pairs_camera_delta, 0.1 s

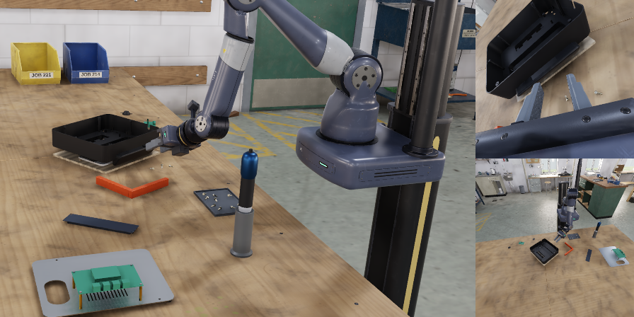R -220 -30 1827, -70 24 68, 71 9 70, 38. Base. Camera 664, 8 -94 -33

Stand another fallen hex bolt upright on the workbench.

position x=-1 y=+1 z=-2 rotation rx=+9.2 ry=-7.4 rz=-7.3 grip=+2 | base forward=+0 left=+0 turn_left=+0.0
